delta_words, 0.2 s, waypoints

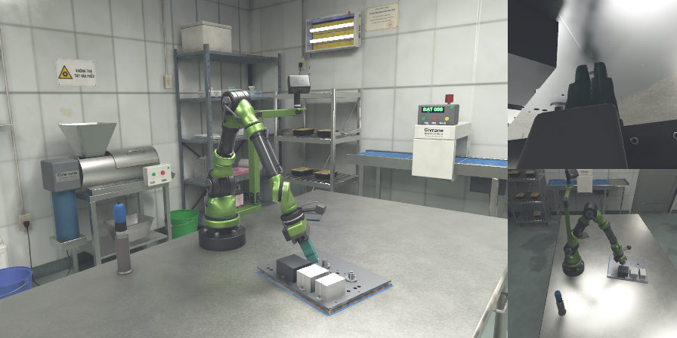R 164 458 1053, 41 91 -9, 18 2 98, 6. Camera 1259, 0 18 98, 100 2 0

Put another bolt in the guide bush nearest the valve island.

R right 4 down 1 near 1 close 6
